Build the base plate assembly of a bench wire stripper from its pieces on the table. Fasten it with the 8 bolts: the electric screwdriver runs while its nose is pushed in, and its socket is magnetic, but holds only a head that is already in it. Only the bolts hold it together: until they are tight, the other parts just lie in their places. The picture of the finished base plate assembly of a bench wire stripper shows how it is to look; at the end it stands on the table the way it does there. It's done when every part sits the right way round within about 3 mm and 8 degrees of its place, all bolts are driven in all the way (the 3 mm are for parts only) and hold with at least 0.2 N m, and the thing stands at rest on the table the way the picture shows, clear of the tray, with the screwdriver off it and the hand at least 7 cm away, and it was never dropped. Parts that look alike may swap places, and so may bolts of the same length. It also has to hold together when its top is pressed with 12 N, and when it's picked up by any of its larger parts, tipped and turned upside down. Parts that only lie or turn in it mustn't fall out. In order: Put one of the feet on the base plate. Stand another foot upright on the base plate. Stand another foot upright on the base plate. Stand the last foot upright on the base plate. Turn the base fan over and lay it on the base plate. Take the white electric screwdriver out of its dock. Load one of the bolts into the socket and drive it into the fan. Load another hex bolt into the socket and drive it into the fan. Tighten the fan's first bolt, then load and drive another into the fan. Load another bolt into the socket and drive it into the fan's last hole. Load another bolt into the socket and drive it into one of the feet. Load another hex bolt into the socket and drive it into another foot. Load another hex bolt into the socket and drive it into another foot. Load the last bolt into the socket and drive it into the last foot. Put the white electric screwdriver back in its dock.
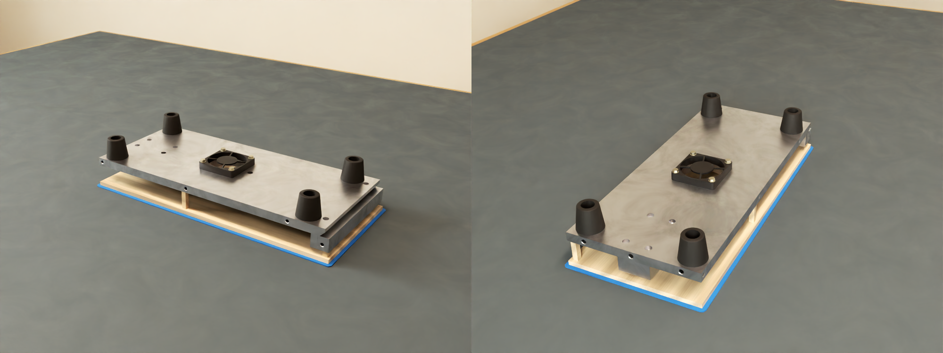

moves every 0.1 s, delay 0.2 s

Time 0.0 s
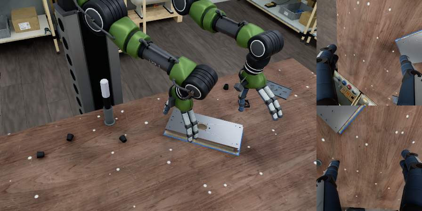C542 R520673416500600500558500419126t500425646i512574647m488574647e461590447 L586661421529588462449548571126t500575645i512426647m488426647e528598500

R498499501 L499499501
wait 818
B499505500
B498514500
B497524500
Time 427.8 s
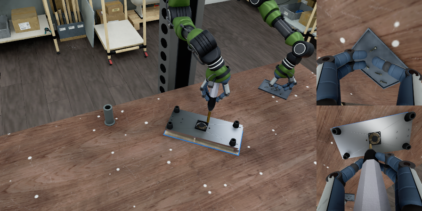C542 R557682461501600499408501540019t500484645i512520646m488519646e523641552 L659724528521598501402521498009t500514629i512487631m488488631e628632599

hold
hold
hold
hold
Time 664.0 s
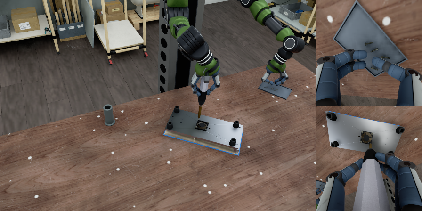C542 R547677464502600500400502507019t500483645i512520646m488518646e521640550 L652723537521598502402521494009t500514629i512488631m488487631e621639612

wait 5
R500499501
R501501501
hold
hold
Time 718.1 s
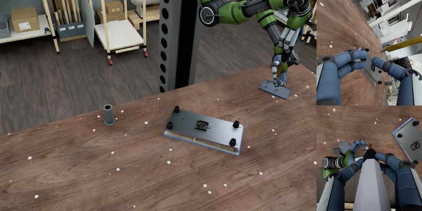C542 R626639488502600500417502444019t500483645i512520646m488518646e557626532 L629683492463521409443418504009t500513629i512488630m488488631e626635604

R453531469500523500500 L506509514491503467500
R453531469500523500500 L506511513490504464500
R453532468499523500500 L506512513489505463500
R453532468499523500500 L506511512488507464500
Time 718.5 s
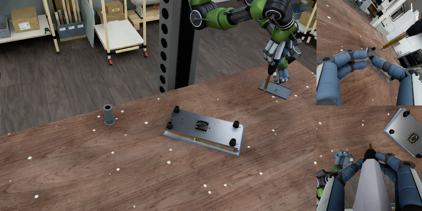C542 R610650476502600500405502469019t500483645i512520646m488518646e545632535 L632686498469525408420441511009t500513629i512488630m488488631e625638611

R453533469499523501500 L507511513487508464500
R456533471500521501500 L507511512487510465500
R465534477500517500500 L507511512487511465500
R478535486 L507511512486512466500
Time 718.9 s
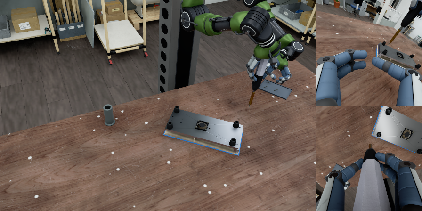C542 R595662465502600500400502495019t500483645i512520646m488518646e537635537 L634690502472525407405481523009t500513629i512488630m488488631e624638613

R490531494 L507511512486513466500
R497521499 L507512513486514467500
R500512501 L508511512486515468500
R500506501 L508511512486517468500
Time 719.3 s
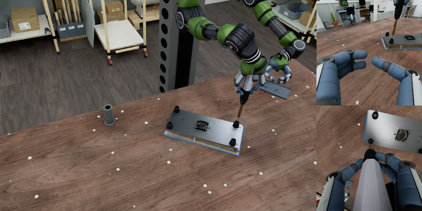C542 R587674460502600500400502507019t500483645i512520646m488518646e534636539 L637694506469522408410524536009t500513629i512488630m488488631e625638614

R500503501 L508511511487518468500
R500502501 L507511511487519469500
L507511512488520469500
R499500501 L507510512488521470500
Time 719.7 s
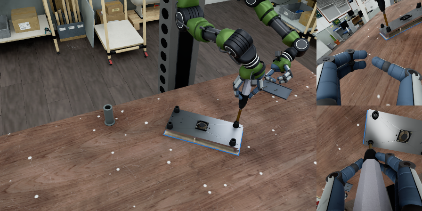C542 R587676459502600500400502507019t500483645i512520646m488518646e534636539 L639698510459521411434560545009t500513629i512488630m488488631e627638613

L508510512489522470500
L508510512489523471500
R500498501 L507509511490523471500
L507509511491524471500
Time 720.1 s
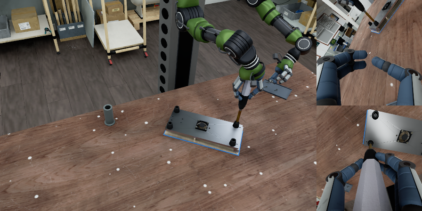C542 R587677459502600500400502507019t500483645i512520646m488518646e534636539 L641702514446526420471584547009t500513629i512488630m488488631e628637612

L506509510492525472500
L506510510493526472500
L507509510494527472500
L507509510495527472500
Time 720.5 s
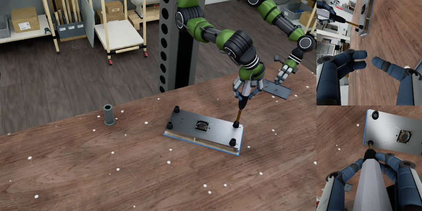C542 R587677459502600500400502507019t500483645i512520646m488518646e534636539 L644706517436538434513591540009t500513629i512488630m488488631e628637611

L507509510496527473500
L506509510497527473500
L505510511498528474500
L505509511500528474500
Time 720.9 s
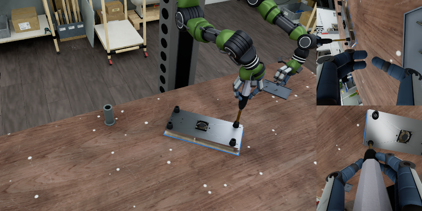C542 R587677459502600500400502507019t500483645i512520646m488518646e534636539 L646710521433557453551582525009t500513629i512488630m488488631e627637610

L505509510501529474500
L505509509502529474500
L504509509503528474500
L504508509504528473500
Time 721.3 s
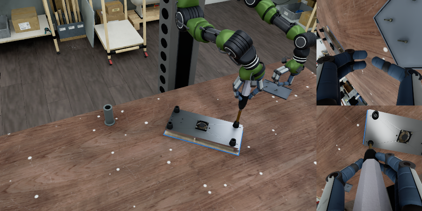C542 R587677459502600500400502507019t500483645i512520646m488518646e534636539 L648714524440576474578562503009t500513629i512488630m488488631e624637610

L503508510505528473500
L504509510507528474500
L503512510507524477500
L503516507505518483500
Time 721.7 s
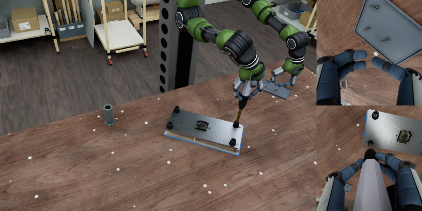C542 R587677459502600500400502507019t500483645i512520646m488518646e534636539 L650717528462592496590536477009t500513629i512488630m488488631e620638611

L501516505503511489500
L501511503
hold
hold
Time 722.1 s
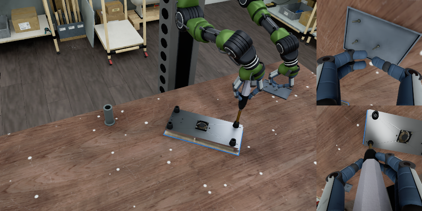C542 R587677459502600500400502507019t500483645i512520646m488518646e534636539 L651722530480598508589521461009t500513629i512488630m488488631e618638610

hold
hold
hold
hold
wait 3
